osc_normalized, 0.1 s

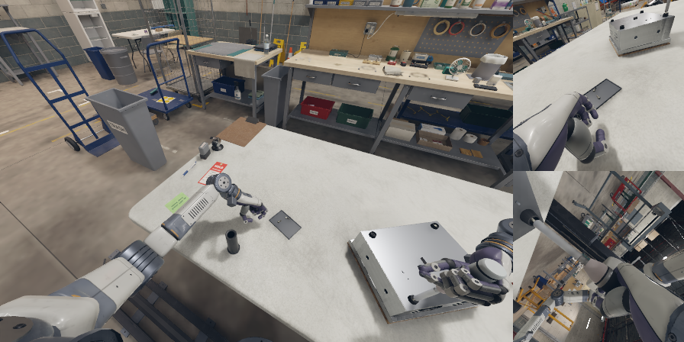R 317 -319 1042, 10 99 -6, -99 9 -12, 0, tips 16 41 123, 17 49 125, 6 41 75, -10 39 73, -22 38 71. L 527 77 801, -32 -18 -93, -50 87 0, 11, tips 17 -29 106, 17 -66 108, 7 -44 74, -10 -41 65, -21 -39 60. Base. Camera 131 12 1466, 71 11 -70, 15 -99 0

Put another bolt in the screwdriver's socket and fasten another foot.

[0.003, 0.000, -0.008, 0.000, 0.000, 0.000, 1.00, 0.000, 0.000, 0.000, 0.000, 0.000, 0.000, 0.000, 0.000, 0.000, 0.000, 0.000, 0.000, 0.000, 0.000, 0.000, 0.000, 0.000, 0.000, 0.000, 0.000, 0.000, 0.77, 0.000, 0.000, 0.000, 0.000, 0.000, 0.000, 0.000, 0.000, 0.000, 0.000, 0.000, 0.000, 0.000, 0.000, 0.000, 0.000, 0.000, 0.000]
